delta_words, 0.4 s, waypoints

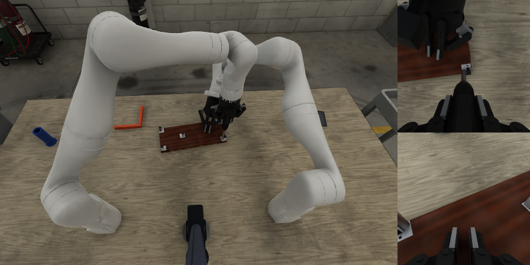R 46 774 535, -23 61 -76, -96 0 29, 13. L 110 636 482, 0 100 0, 100 0 5, 28. Camera 813, 0 84 55, 100 0 0

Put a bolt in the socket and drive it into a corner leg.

R left 1 down 3 tipaway 0 open 1 L left 1 down 7 tipaway 0 close 28
